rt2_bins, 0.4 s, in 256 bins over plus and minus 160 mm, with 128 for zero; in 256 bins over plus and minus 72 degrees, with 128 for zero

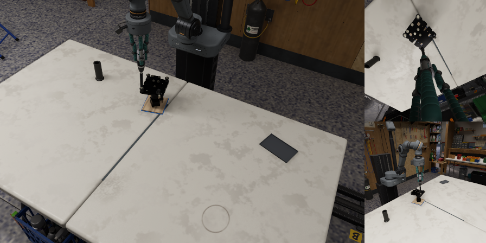R 563 0 306, 1 0 -100, -15 99 0, 32. Base. Camera 1547 648 1098, -65 -29 -71, -44 90 4

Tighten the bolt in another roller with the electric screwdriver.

0 127 128 128 128 128 128 254 128 128 128
